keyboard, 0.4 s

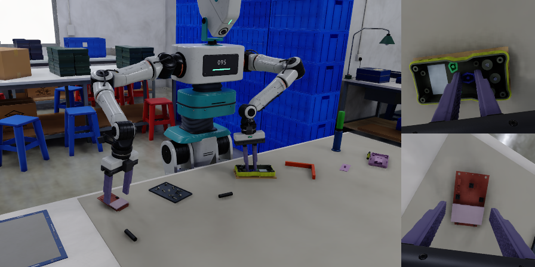R -286 597 1112, -16 98 11, 56 0 83, 78. L 240 612 1414, 12 99 -8, -99 11 -7, 24. Base. Camera 1401, 1 31 95, 100 -3 0

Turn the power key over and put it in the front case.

L> d2 f1 w1 i3 j5 x3
